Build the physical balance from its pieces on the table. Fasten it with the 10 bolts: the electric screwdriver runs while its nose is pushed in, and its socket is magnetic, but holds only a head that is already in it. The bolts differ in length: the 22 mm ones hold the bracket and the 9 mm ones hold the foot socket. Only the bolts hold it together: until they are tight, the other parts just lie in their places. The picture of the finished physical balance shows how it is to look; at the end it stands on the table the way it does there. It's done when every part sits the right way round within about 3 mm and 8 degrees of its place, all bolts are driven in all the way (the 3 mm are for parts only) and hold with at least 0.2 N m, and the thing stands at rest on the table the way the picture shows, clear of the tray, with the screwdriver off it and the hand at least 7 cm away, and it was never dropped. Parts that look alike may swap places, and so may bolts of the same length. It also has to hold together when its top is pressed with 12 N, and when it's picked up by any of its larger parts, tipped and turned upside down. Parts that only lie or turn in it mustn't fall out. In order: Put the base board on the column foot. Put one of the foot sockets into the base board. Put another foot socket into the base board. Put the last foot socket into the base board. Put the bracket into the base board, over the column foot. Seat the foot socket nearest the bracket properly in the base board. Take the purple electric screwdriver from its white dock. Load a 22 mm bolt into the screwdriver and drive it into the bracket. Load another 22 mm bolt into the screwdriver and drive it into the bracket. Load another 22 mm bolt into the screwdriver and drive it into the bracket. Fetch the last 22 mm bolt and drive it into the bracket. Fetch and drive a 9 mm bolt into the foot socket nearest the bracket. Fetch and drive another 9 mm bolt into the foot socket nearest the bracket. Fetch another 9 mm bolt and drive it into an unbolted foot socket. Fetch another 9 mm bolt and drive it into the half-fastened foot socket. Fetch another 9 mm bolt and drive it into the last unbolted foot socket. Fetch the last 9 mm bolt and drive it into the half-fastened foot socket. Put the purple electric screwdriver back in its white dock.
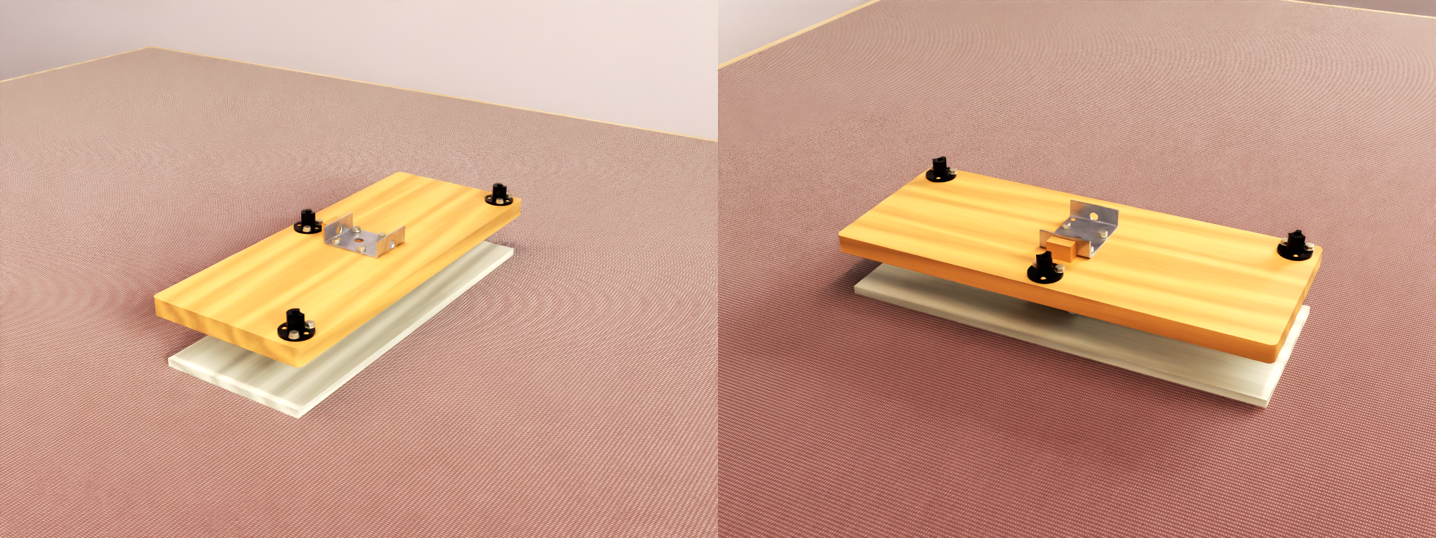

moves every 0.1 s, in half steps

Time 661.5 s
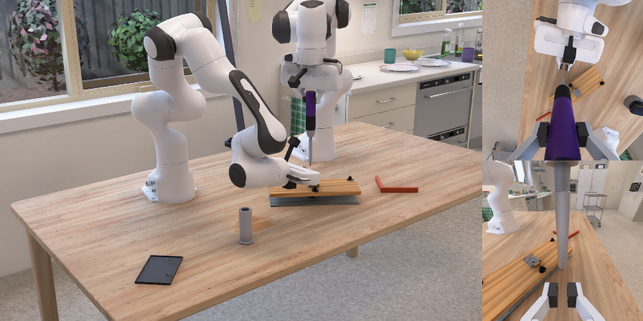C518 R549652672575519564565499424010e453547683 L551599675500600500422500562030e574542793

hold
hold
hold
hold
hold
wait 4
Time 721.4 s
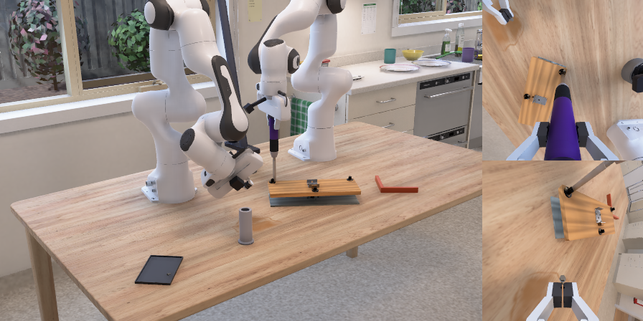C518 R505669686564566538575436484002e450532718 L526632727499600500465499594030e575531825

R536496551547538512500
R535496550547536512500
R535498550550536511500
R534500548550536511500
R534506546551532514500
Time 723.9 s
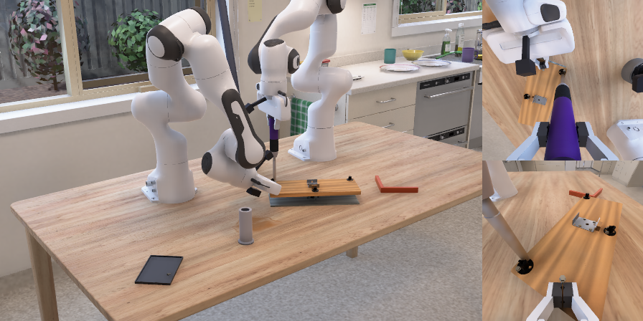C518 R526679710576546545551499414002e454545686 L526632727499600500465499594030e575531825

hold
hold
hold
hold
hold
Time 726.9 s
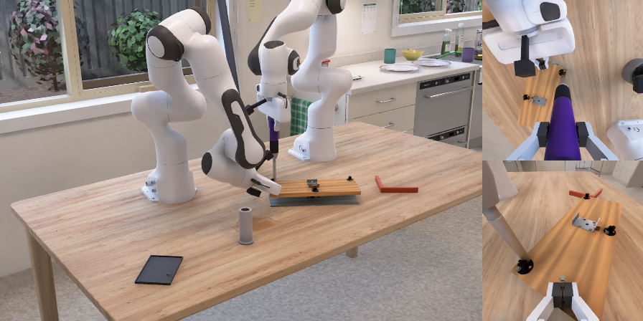C518 R526679710576546545551499414002e454545686 L526633727499600501464499593030e575531824

L499508502
hold
hold
hold
L500508500
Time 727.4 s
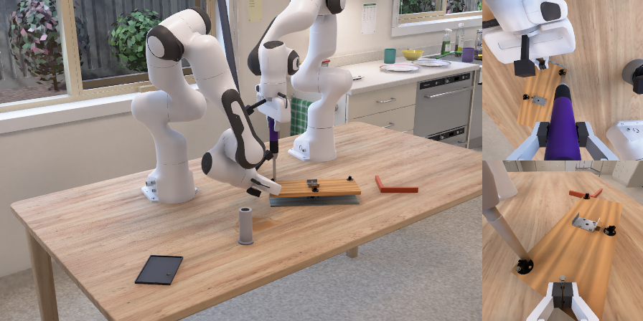C518 R526679710576546545551499414002e454545686 L526633727500600501464499593030e575531824

L502510501
hold
hold
hold
hold
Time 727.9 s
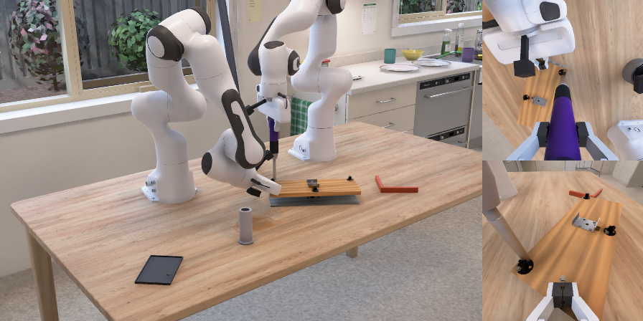C518 R526679710576546545551499414002e454545686 L526634727499600501465499593030e575531824

hold
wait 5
L499502502500496500500
L499496502500494500500
L501496503
L502496501
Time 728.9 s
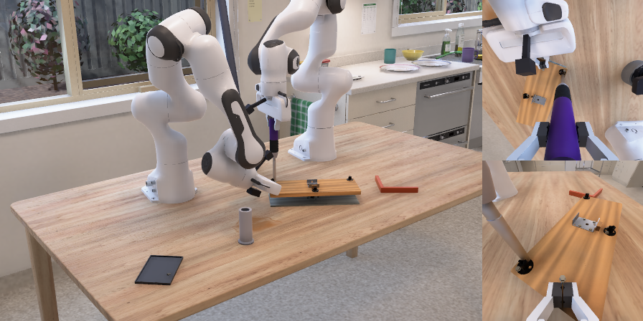C518 R526679710576546545551499414002e454545686 L526633727499600500462499593030e575531824

L502494501
L502490501
L500488500
L500488500
hold
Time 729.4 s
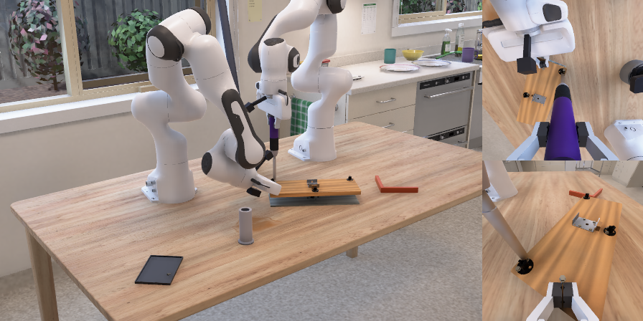C518 R526679710576546545551499414002e454545686 L526631727499600501462499593030e575531825

L500498500500498500500
hold
L500500500500500500500
L500498500
R495494496 L500484500
R485480489 L503466499
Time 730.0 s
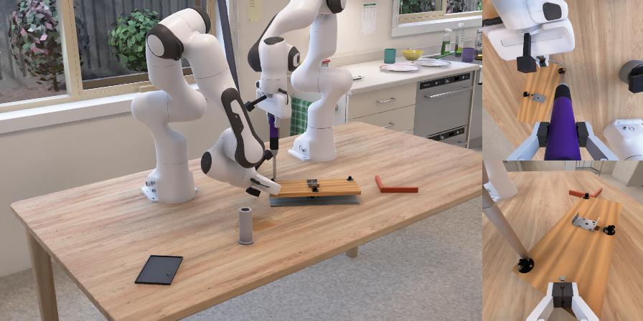C518 R525678710576546545551499414002e453544687 L526629727499600501462499592030e575530826

R488454473502498496500 L508442486500512500500e515498511
R495434456505494493500 L516426470500528500500
R517434442509490491500 L524424447500542500500
R542446435510488487500 L532436429500548500500
R563456432511490485500 L539446417500550500500
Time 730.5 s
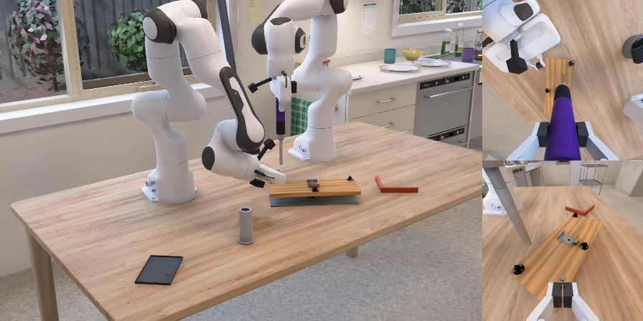C518 R529664696576538553557500418002e450536700 L532612715500600502494498600030e577531824

R573460430511490485500 L541446418500550500500
R573460430511490485500e489534432 L541446418498550499500
R570460431510492483500 L541448418497550501500
R561462437509494484500 L541448418499550502500
R551468450508494488500 L542450416500550500500
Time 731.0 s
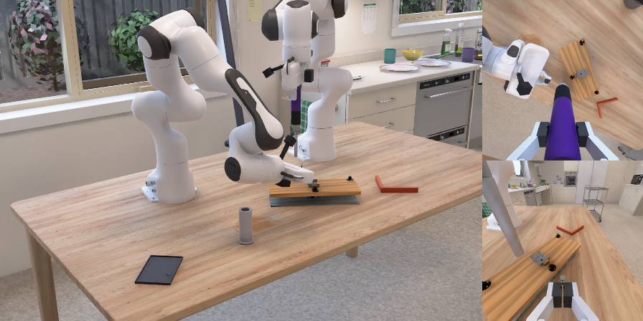C518 R547654679575523562564500423002e448545684 L543598693499600502541498591030e574534810

R538476464506496492500 L537452416498550499500
R525484478503498493500 L537454418498548499500
R510492487 L533468431499538502500
R502496495 L524490451499524502500
R501498498 L513510471498512499500
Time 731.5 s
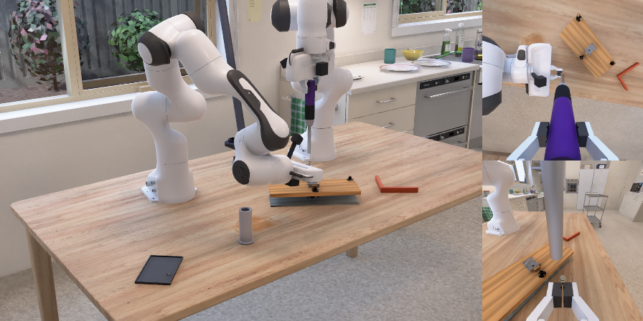C518 R551651675574519564565499424002e448548680 L551591676499600502569499572030e572542794

L505518489
L499514497
L499504502
hold
L500498500
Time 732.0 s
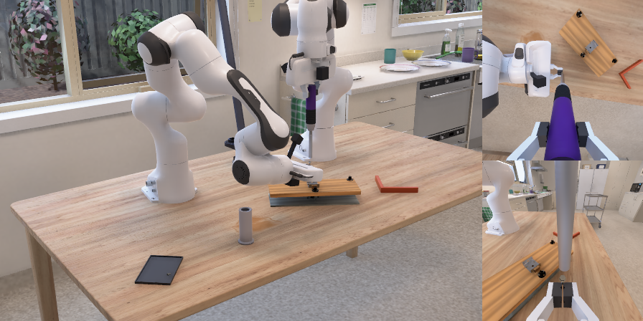C518 R551651675575519564565499424002e448548680 L551594675500600502570499572030e572542793

hold
hold
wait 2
L499504502
L498512504
L497516503
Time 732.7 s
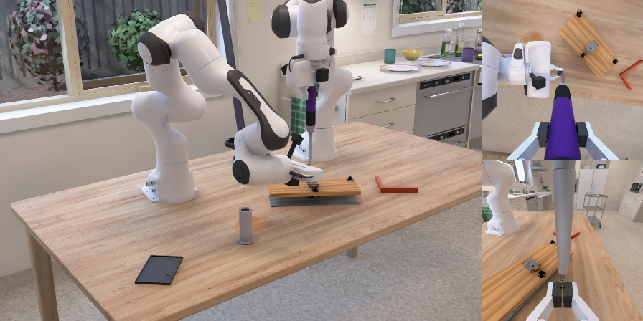C518 R551651675574519564565499424002e448548680 L551596675500600502570499572030e572542793

L497514501
L500510500
L502506501
L503502497
L504502495
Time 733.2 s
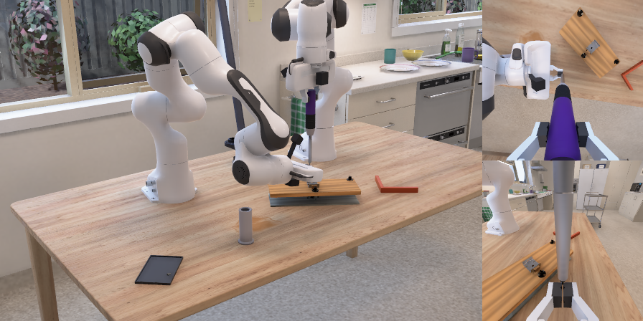C518 R551651674575519564565499424002e448548680 L551598675500600502570499572030e572542793

L502502501
L499502508
L494502504
L492502494
L498502495
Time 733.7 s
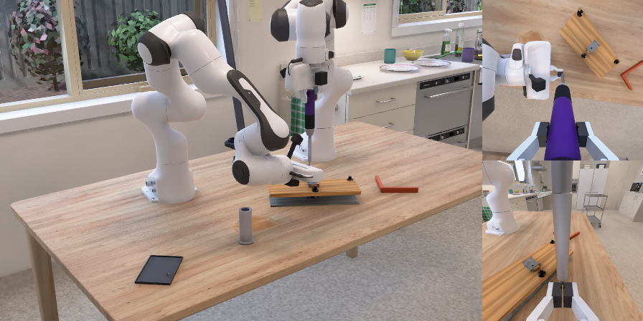C518 R551651674574519564565499424002e448548680 L550598675501600502570498572030e572542793

L507502499
L505502504
L495502507
L493502501
L499502493
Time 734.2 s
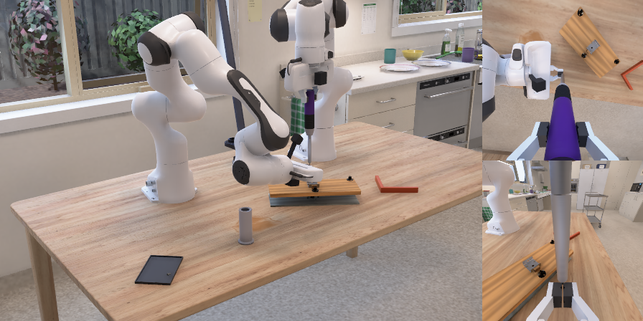C518 R551651675574519564565499424002e448548680 L550598675501600501570498572030e572542794

L502502495
L502502501
L500502504
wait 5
L500500500
L500500500502498501500
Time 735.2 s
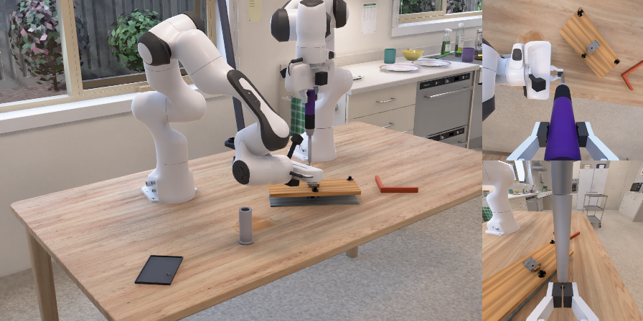C518 R552651675574519564565499424002e448548680 L551598675500600501570499572030e572542794

L500500500502464501500
L500500500502418501500
L500500500500394500500e489500504
L500500500500390500500
L500496500500388500500
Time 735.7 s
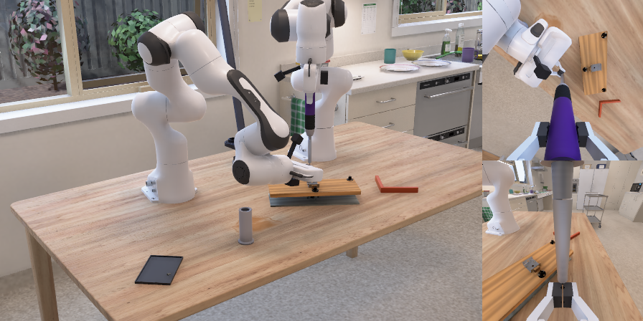C518 R552651675574519564565499424002e448548680 L551598675499600501506499600030e570542794

L500498500500388500500
L498498499502392501500
L501498498501396503500
L499498497501428503500
L498498499
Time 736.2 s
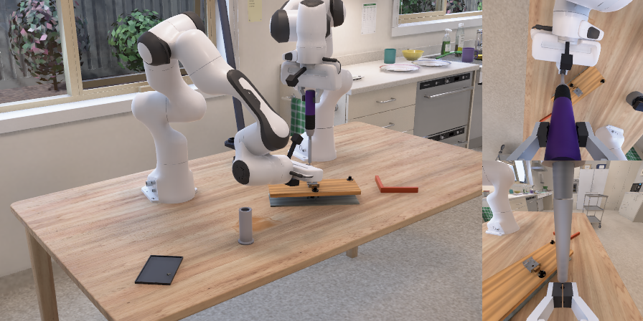C518 R551651675574519564565499424001e448548680 L551598675499600500423499564030e569542794

L498500499502496501500
hold
hold
L499498502
hold
hold
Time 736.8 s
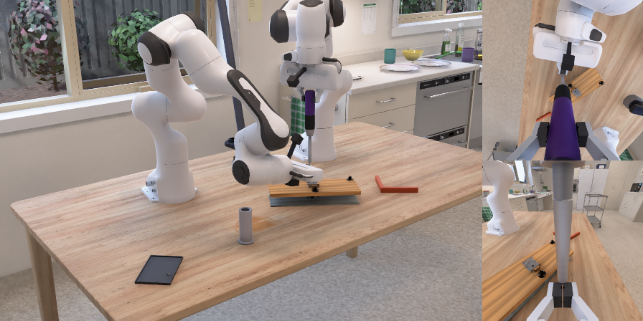C518 R551651675574519564565499424001e448548680 L551598675500600500422500563030e569542794

R500500500502500501514
R500500500502500501509
hold
L500498500
hold
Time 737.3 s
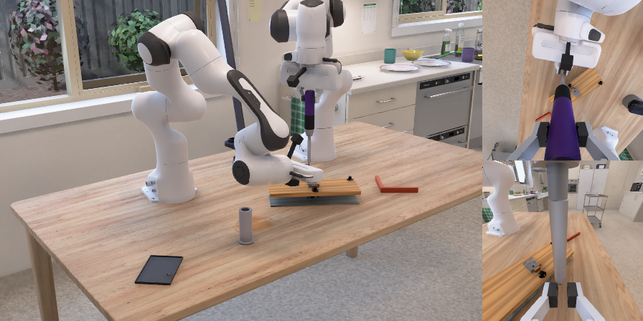C518 R551651675574519564565499424010e448548680 L550598675499600501422499563030e569542794

L500498500498498499500
R499500497
R494502493
R489504491
R488506488
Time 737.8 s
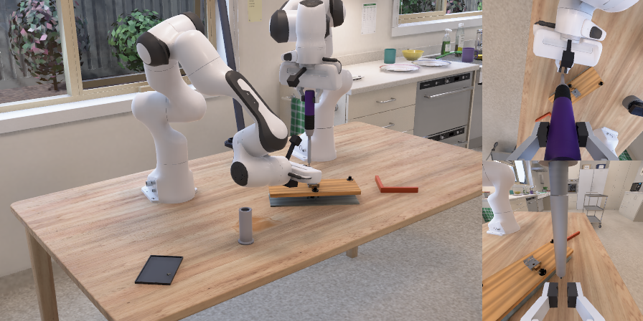C518 R550651673574519564565499424010e448548679 L550598675499600500422499562030e569542794

R489504491
R493502495
hold
hold
hold
hold
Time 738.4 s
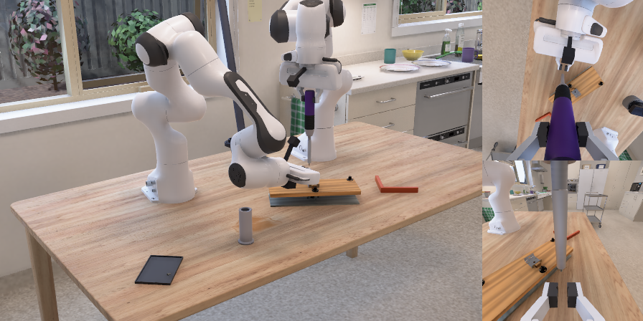C518 R549652672574519564565499424010e447548679 L550598675499600500422499562030e569542794

hold
hold
hold
hold
hold
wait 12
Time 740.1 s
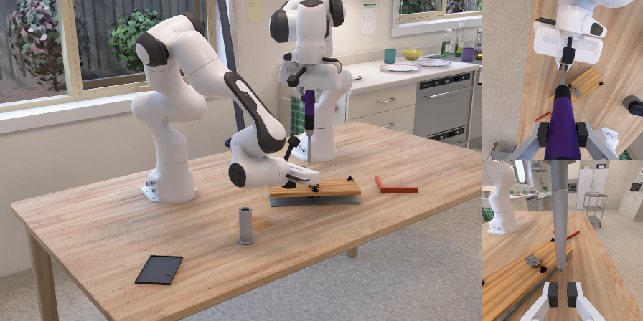C518 R549652672574519564565499424010e447548679 L550598675499600500422499562030e569542794

hold
hold
hold
hold
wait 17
R494498493498500499500 L506500507
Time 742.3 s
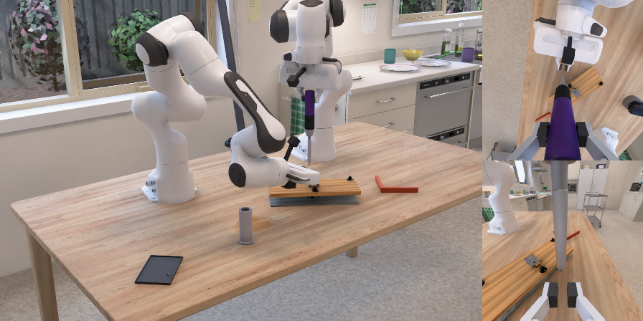C518 R549652672574519564565499424010e447548679 L550598675499600500422499562030e569542794

R479492482496500498500 L517500521500504500500
R464488467483496495500 L530508540500510500500
R450484456463492490500 L544520559500516500500
R440478447449486486496 L554532570500520500500
R437474444444482484500 L560536577500522500500
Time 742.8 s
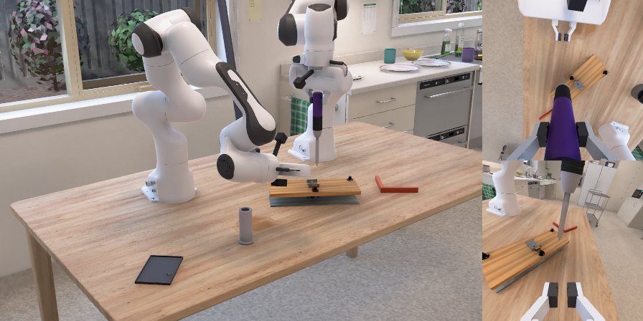C518 R539648663573529562568477431010e444543686 L559603686499600499429500571030e575536806

R434474442443480486500 L561538580502522501500
R432474441443478486500 L559536579502520501500
R430478441445474486500 L562536578502520501500
R430488441446472489500 L559536579502522501500
R429494438446470489500 L558538581503522499500e539492565
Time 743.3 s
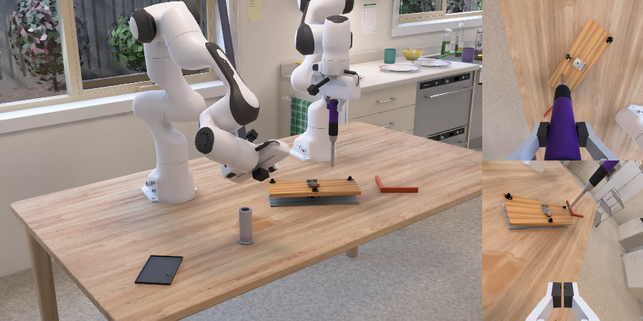C518 R520642648565551556574440469002e442537697 L575614707498600500445499584030e584530824

R428500440448466490500 L558536582501522498500
R428508440449466491500 L557536580500520500500
R431520439450464493500 L553534572502518501500
R433528440450462493500 L543532556502516501500
R434534442452458494500 L529528537502512501500
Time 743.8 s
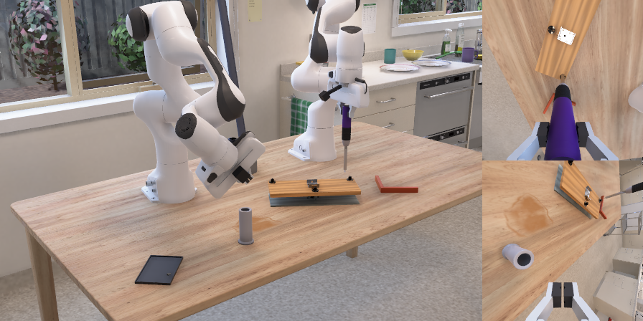C518 R502645632554570547568431525002e439536697 L589624727498600500462499592030e592530840

R434536442454458495500e477510477 L514524517501508498500
R434538442455456498500 L506524507
R436542443457454498500 L501516503
R439544445460452502500
R439548445462452503500 L500500500
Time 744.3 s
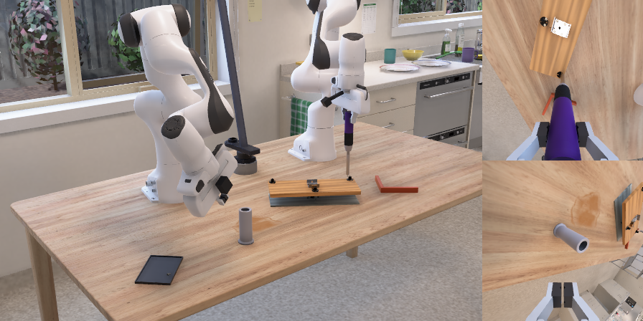C518 R484655617538586535544450574002e434540690 L591629729499600501465499594030e592530840

R441552445462450503500
R440556447464450506500
R440556452466448507500
R440554452467446510500
R440556452469446510500
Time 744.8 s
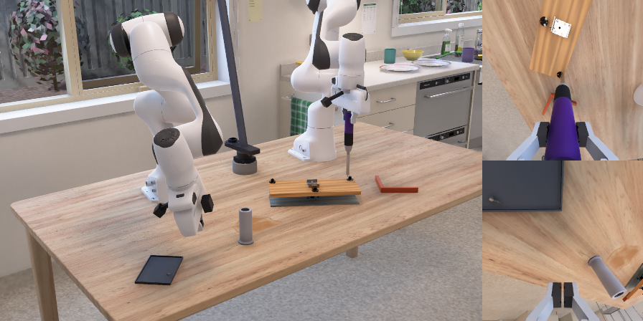C518 R467669603521596520503479598002e430546681 L591629729499600501465499594030e592530840

R442556453473446512500
R440556452474446515500
R446554454476448515500
R454552460480452515500
R467544470486462511500
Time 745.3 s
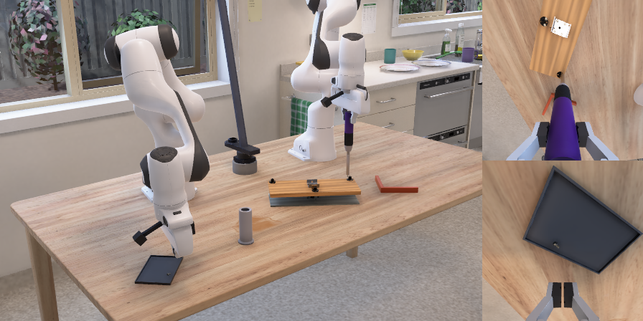C518 R453683591503600504456498590002e427554672 L591629729499600501465499594030e592530840

R483536484492478508500
R496530494496490505500
R501526498
R500518500
R500508500
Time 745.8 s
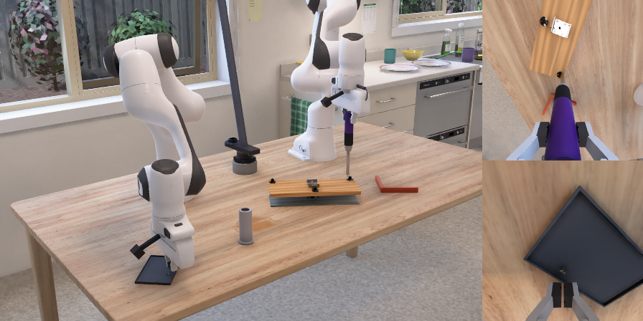C518 R450690589499600501447499585002e427559668 L591629729499600501465499594030e592530840

hold
hold
hold
hold
hold
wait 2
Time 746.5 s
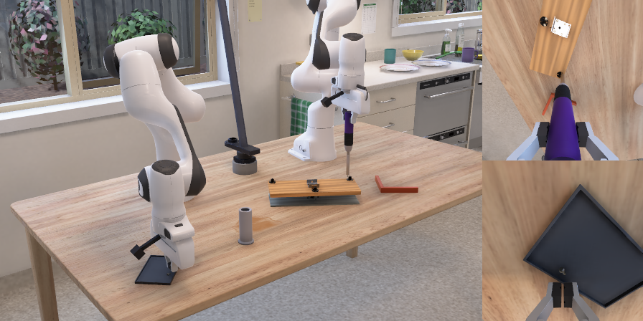C518 R450690589499600501447499585002e427559668 L591629729499600501465499594030e592530840

hold
R500506500 L499502497
R501510498 L501508494
R500512500 L500510496
R500506500 L499506497
R500506500 L498508499
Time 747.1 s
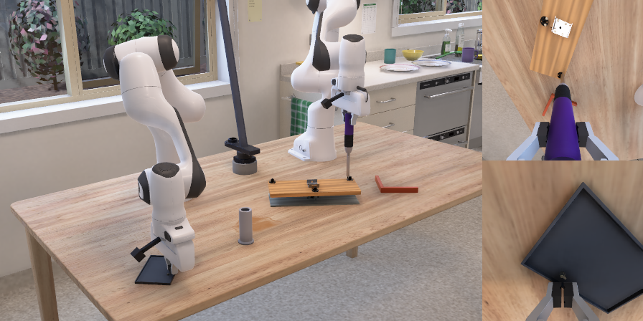C518 R450692589499600501447499585002e427560667 L591630728499600501465499594030e592530838

L498510499
R498502499
R496500498 L499506502
R495500498
R495500498
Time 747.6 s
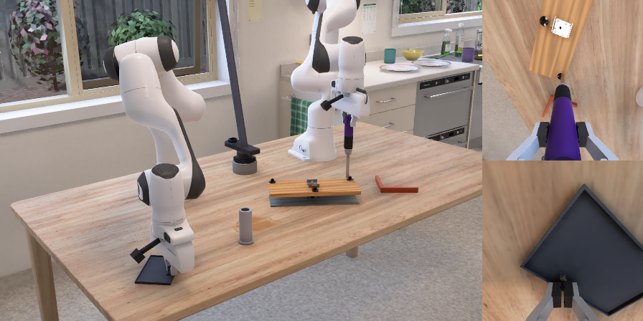C518 R450693588499600501447499585002e427561667 L591632729499600501465499594030e592530838

R495500498
R496502498
R496500498
R496498498
R495500496
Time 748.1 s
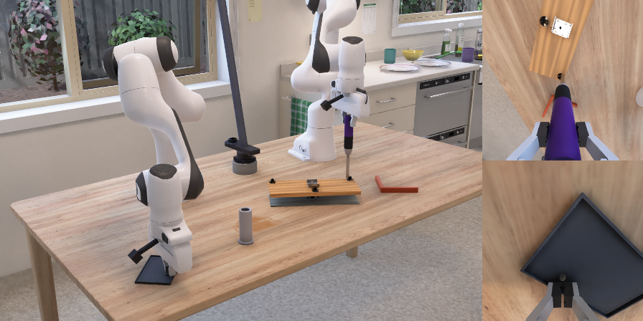C518 R448692588499600501447499585002e426561666 L591632729499600501465499594030e592530838

R497500497
R496500498
R495500496
R495500496
R496500498
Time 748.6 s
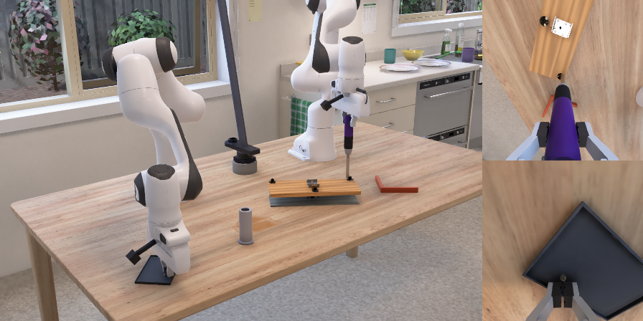C518 R447693587499600501447499585002e426561666 L591632729499600501465499594030e592530838

R496500498
R495500496
R495500496
R495500498
R496500498
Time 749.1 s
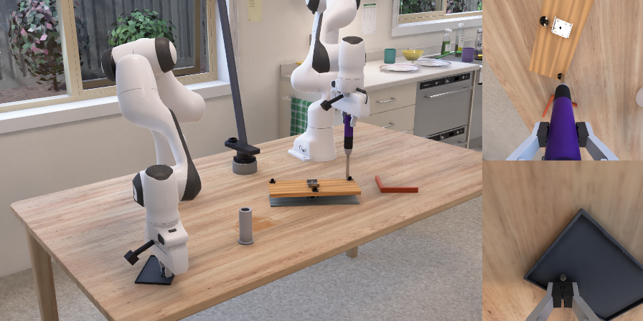C518 R446692586499600501447499585002e425561666 L591632729499600501465499594030e592530838

R496500498
R496500498
R495500498
R495500496
R495500496
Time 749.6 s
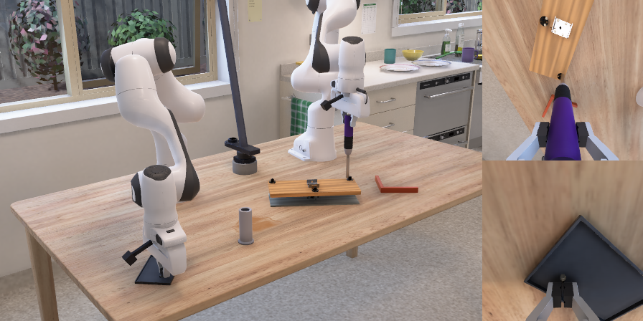C518 R445692585499600501447499585002e425562666 L591632729499600501465499594030e592530838

R496500498
R496500498
R497498501
R498498504
R501496503
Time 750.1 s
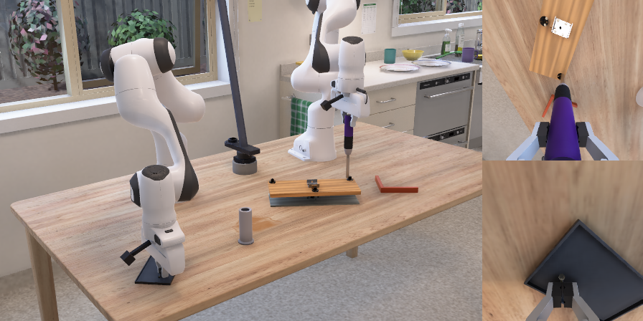C518 R444692585499600501447499585002e424562666 L591632729499600501465499594030e592530838

R503498503500496500500
R504498502500486500500
R502498501500478500500
R502498501500476500500
R499498502500480500506
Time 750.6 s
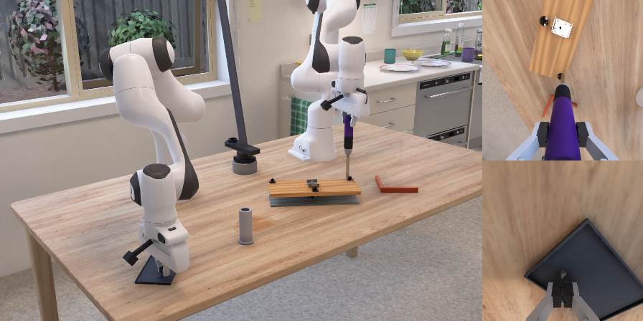C518 R445692586499600500436499577002e423561667 L591632729499600501465499594030e592530838

R499500502500488500500
hold
hold
hold
hold
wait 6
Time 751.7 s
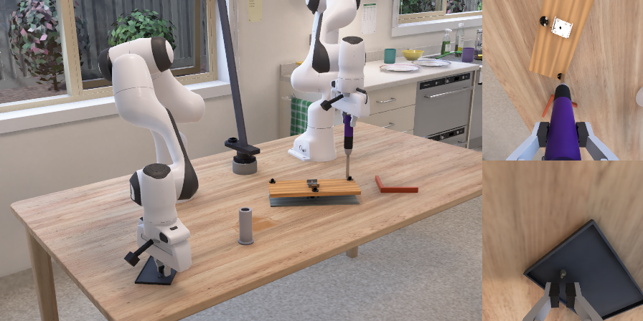C518 R445692586499600500432499573007e423561667 L591632729499600501465499594030e592530838

R500500500500510500500
R501502498500520500500
R501504498500520500500
R501504498500516500500
R502504501500510500500
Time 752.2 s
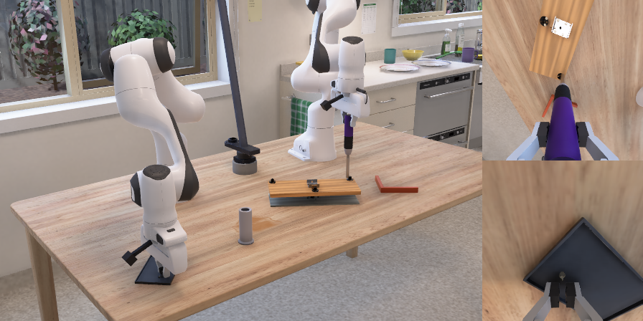C518 R445692586499600501443499582007e424561666 L591632729499600501465499594030e592530838

R502504501
R500506500
R500506500
R500504500
R500504500
